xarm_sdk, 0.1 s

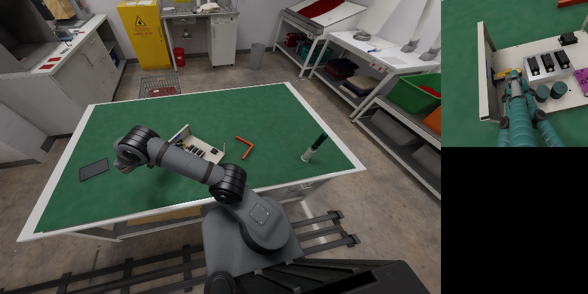R 567 277 85, 58 -61 -55, -44 -79 42, 9. Base. Camera 12 153 766, 58 -13 -80, -22 -98 0
arm.set_servo_cartesian([567.2, 277.2, 85.0, 142.5, -46.4, 0.2])
arm.set_gripper_position(61)
base.move(0.0, 0.0, 0.0)

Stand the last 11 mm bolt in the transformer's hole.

arm.set_servo_cartesian([567.4, 278.2, 82.9, 141.4, -47.3, 1.0])
arm.set_gripper_position(42)
